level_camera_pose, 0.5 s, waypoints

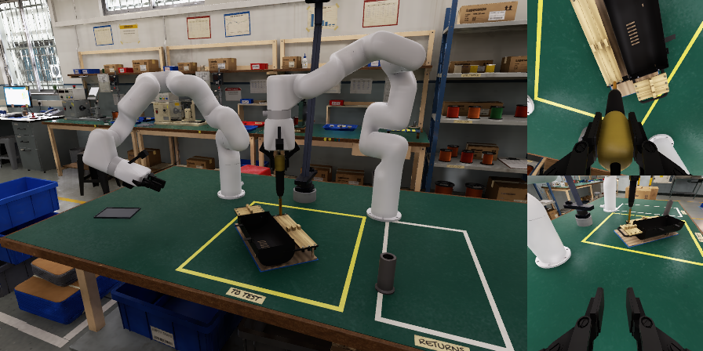R -415 395 1157, 90 42 -7, -8 0 -100, 30. L 49 288 1046, 1 100 -1, -100 1 4, 34. Camera 530, -1 30 95, 100 2 0
R396599539590542493492500400030 L512572511501600499400501504034

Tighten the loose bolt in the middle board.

L512573512501600499400501504000
